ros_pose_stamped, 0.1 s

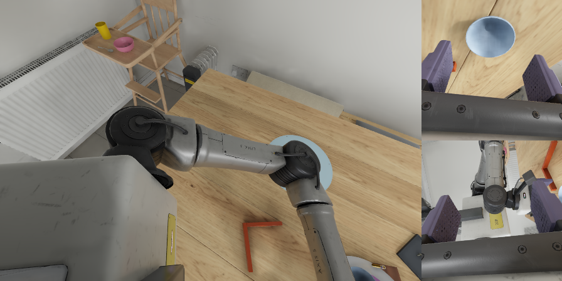R 561 -260 260, -23 97 -8, 6 -7 -100, 88. L 356 -126 86, -12 -4 -99, -29 -96 8, 88. Base. Camera 165 66 634, 4 49 -87, 100 -8 0
right_pose: {position: {x: 0.5610, y: -0.2595, z: 0.2598}, orientation: {x: -0.727, y: -0.102, z: 0.066, w: 0.676}}
right_gripper: {position: 0.0883}
left_pose: {position: {x: 0.3557, y: -0.1261, z: 0.0859}, orientation: {x: 0.987, y: -0.147, z: -0.055, w: 0.030}}
left_gripper: {position: 0.0880}
base: {forward: 0.0000, left: 0.0000, turn_left: 0.000}

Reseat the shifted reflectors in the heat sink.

left_pose: {position: {x: 0.3556, y: -0.1261, z: 0.0857}, orientation: {x: 0.988, y: -0.142, z: -0.055, w: 0.031}}
